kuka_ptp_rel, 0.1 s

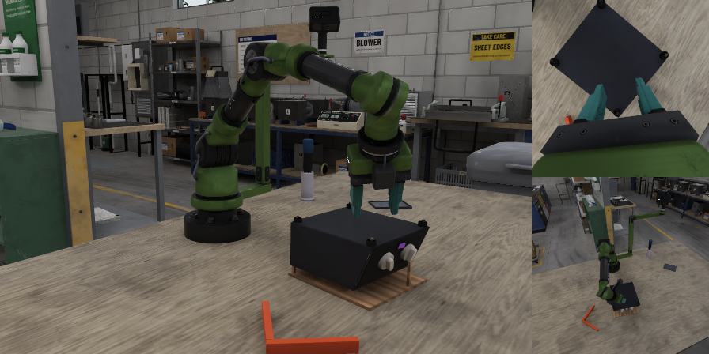R joints 19 44 2 62 -21 116 -8, 467 -75 166, -23 42 -88, 77 63 10, 54. Camera 821 -805 378, -62 76 -20, 77 64 0

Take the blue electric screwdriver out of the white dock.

PTP_REL {A1 -0.61, A2 -1.30, A3 1.07, A4 2.22, A5 -0.15, A6 -0.79, A7 -2.25}
